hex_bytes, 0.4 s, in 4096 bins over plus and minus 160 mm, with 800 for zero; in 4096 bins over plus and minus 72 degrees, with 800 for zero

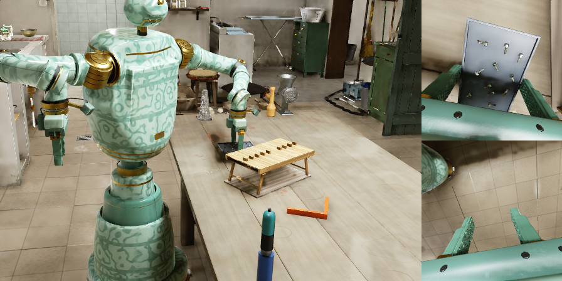R -389 459 1133, 0 100 0, 20 0 -98, 60. L 127 668 1827, 1 100 0, 22 0 -98, 96. Base. Camera 1507, 1 34 94, 100 -2 0

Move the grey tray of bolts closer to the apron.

8008008008008008007527958617FD800800800462800800800
